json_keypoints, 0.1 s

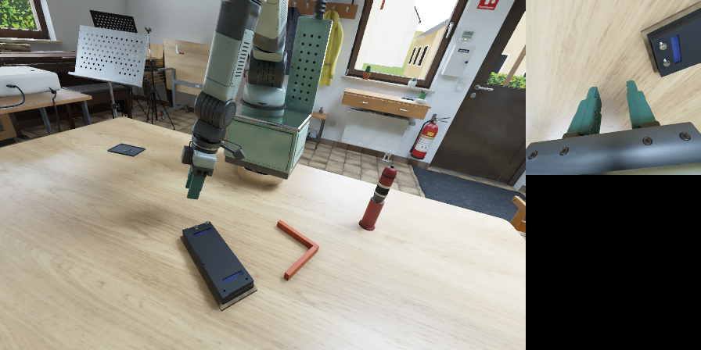R 355 -75 94, 15 -20 -97, 76 65 -2, 36. Camera 804 249 458, -84 -25 -49, -35 93 12
{"arm": {"points": [337.9, -50.8, 209.9, 334.0, -93.3, 94.2, 376.8, -56.8, 93.1]}}

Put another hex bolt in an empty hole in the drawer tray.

{"arm": {"points": [321.7, -105.4, 211.7, 317.9, -140.1, 93.5, 351.0, -94.6, 92.5]}}
